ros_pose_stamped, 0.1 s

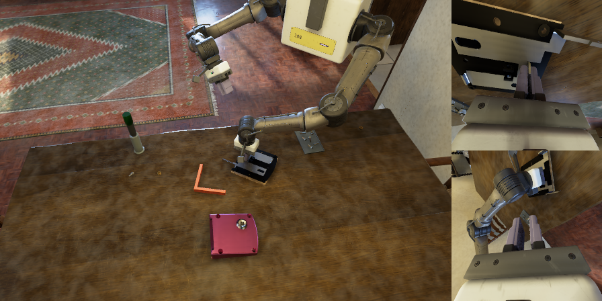R 514 -150 311, 14 63 -76, 0 -77 -64, 14. L 566 -12 45, 2 2 -100, 17 -99 -1, 3. Base. Camera 1281 415 1095, -51 -38 -77, -59 81 -1
right_pose: {position: {x: 0.5140, y: -0.1500, z: 0.3107}, orientation: {x: -0.938, y: 0.024, z: -0.068, w: 0.338}}
right_gripper: {position: 0.0139}
left_pose: {position: {x: 0.5664, y: -0.0120, z: 0.0451}, orientation: {x: -0.996, y: -0.084, z: -0.009, w: 0.007}}
left_gripper: {position: 0.0032}
base: {forward: 0.0000, left: 0.0000, turn_left: 0.000}

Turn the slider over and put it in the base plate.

right_pose: {position: {x: 0.5142, y: -0.1500, z: 0.3108}, orientation: {x: -0.938, y: 0.024, z: -0.068, w: 0.338}}
left_pose: {position: {x: 0.5664, y: -0.0120, z: 0.0441}, orientation: {x: -0.996, y: -0.083, z: -0.008, w: 0.008}}
left_gripper: {position: 0.0000}
